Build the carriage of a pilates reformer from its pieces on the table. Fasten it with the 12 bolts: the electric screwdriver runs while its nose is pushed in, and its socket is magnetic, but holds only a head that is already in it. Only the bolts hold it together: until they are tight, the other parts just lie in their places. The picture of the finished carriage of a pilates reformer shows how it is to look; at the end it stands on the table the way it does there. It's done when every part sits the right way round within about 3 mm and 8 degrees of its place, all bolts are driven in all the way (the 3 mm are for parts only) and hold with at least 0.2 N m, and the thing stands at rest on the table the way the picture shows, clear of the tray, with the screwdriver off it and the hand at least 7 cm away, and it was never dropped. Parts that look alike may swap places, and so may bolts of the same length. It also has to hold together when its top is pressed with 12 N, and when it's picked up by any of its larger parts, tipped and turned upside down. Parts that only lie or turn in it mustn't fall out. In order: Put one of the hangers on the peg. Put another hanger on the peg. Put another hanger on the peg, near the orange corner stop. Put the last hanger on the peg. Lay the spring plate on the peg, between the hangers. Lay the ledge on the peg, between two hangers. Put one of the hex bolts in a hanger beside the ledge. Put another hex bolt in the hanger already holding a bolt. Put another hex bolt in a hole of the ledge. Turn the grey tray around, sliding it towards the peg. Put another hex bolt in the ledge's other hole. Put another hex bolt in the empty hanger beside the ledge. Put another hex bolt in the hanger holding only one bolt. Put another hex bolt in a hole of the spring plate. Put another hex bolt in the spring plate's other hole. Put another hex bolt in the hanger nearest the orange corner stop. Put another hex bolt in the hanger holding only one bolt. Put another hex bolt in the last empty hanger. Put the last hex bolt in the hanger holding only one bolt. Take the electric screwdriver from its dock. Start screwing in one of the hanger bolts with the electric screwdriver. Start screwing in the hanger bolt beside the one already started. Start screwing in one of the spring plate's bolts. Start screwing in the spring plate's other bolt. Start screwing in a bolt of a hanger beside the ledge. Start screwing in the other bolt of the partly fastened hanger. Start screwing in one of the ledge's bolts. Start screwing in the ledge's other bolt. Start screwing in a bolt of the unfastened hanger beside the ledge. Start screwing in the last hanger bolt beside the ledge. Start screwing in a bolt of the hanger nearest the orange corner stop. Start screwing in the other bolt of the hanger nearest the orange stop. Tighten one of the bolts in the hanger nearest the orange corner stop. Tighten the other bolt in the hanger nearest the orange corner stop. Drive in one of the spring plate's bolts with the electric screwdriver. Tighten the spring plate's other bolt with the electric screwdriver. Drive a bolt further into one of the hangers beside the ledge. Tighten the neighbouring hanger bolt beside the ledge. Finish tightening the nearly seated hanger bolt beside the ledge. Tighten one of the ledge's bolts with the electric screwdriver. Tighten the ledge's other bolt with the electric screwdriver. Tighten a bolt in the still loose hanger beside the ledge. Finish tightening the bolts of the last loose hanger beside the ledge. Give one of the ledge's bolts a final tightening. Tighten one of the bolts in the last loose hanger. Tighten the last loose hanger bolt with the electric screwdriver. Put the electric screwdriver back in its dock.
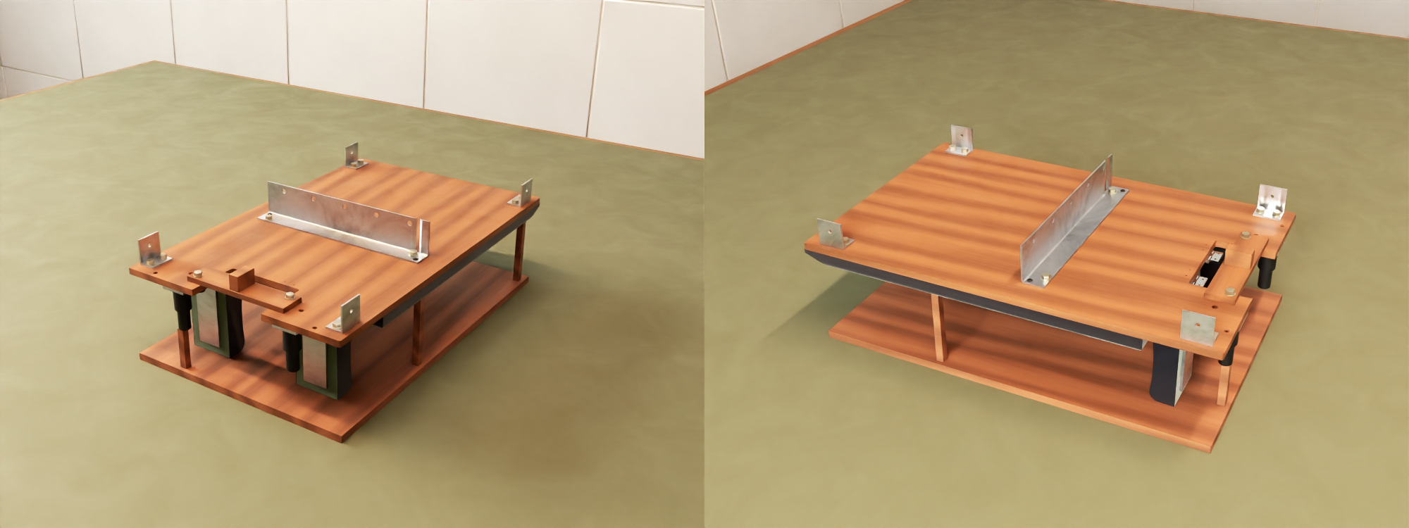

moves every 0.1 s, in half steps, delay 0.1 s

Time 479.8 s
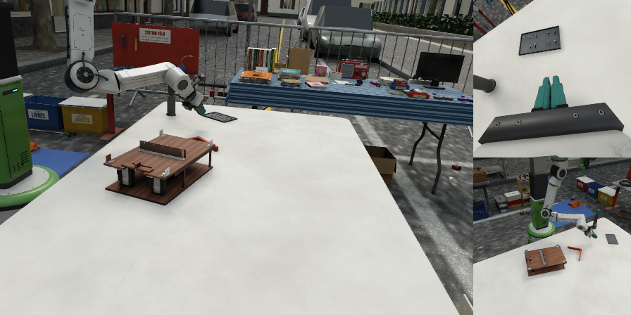C521 R471607660536568564583508444006e372563586

R493490397488508512500e483488469
R492490395488508512500e480494486
R490490397488508512500
R489490399488508512500
R489490399487508514500
